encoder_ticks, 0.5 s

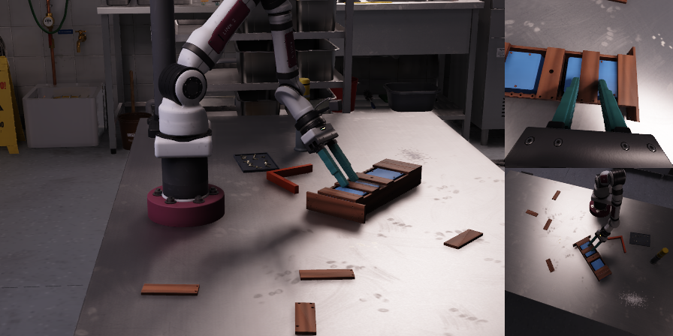R joints -31 38 133 -109 46 -26, 367 38 56, 50 -44 -74, -66 -75 0, 32. Camera 49 -1636 621, 6 95 -30, 100 -6 -1
1700,2480,3556,804,2572,1754,32

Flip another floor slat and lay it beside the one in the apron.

1706,2461,3567,808,2569,1742,47
